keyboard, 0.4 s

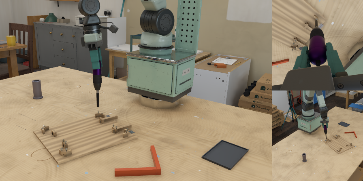R -146 260 1052, 13 99 -8, 8 7 99, 34. Camera 485, 1 33 95, 100 -2 0

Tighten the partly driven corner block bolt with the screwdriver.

> a2 f2 s10 i4 j1 x34
